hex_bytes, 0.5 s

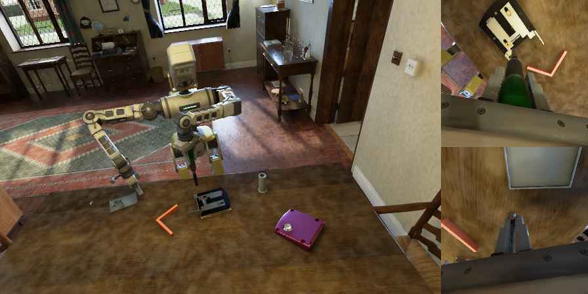R -547 925 977, 26 96 -10, -49 21 85, 5. L -210 682 907, 1 100 0, -62 0 -79, 35. Base. Camera 987, -6 57 82, 99 11 0

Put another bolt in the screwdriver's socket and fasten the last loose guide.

66D66B87195B69E3E3FFF800800800800800800FEF800800800
